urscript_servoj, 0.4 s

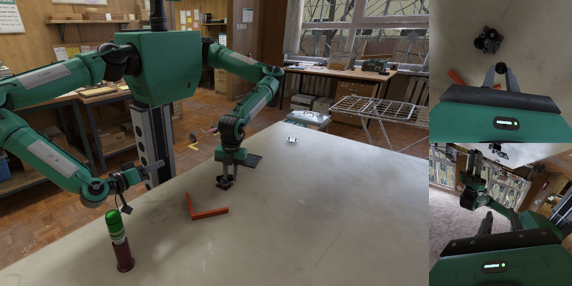R joints 46 80 -87 103 -1 67 19, 398 -307 183, 0 100 -1, -87 -1 -50, 37. L joints 77 6 -101 85 77 -76 18, 532 -83 81, 0 0 -100, 90 43 0, 25. Torso joints 679. Base. Camera 1014 -663 602, -62 64 -45, 72 69 -2
servoj([0.8033, 1.3975, -1.5262, 1.8012, -0.0116, 1.1614, 0.3283]) # right
rq_move(170) # right
servoj([1.3378, 0.1049, -1.7707, 1.4869, 1.3428, -1.3254, 0.3128]) # left
rq_move(198) # left
set_torso([0.679])
set_base([0.000, 0.000, 0.0000])

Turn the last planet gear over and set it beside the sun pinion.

servoj([0.8036, 1.3991, -1.5255, 1.8029, -0.0106, 1.1603, 0.3270]) # right
servoj([1.3154, 0.1433, -1.7351, 1.5655, 1.3024, -1.3721, 0.8539]) # left
rq_move(255) # left
set_base([0.000, 0.000, 0.0001])
